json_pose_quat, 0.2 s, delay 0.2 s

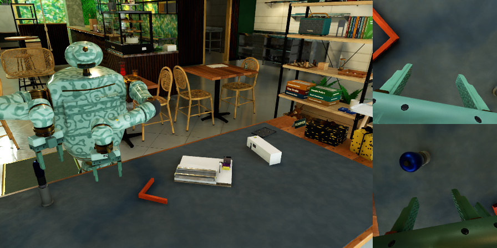R 454 -247 976, 1 0 -100, -35 94 -1, 62. L 522 -59 884, 0 0 -100, -20 -98 0, 83. Base. Camera 1476 -276 1505, -78 49 -39, 53 85 0
{"right": {"position": [0.454, -0.247, 0.976], "rotation": [0.004, -0.178, 0.984, -0.002], "gripper": 0.062}, "left": {"position": [0.522, -0.059, 0.884], "rotation": [0.001, -0.995, 0.100, 0.001], "gripper": 0.083}, "base": [0.000, 0.000, 0.000]}

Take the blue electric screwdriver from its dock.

{"right": {"position": [0.418, -0.272, 1.006], "rotation": [0.004, 0.087, 0.996, -0.004]}}
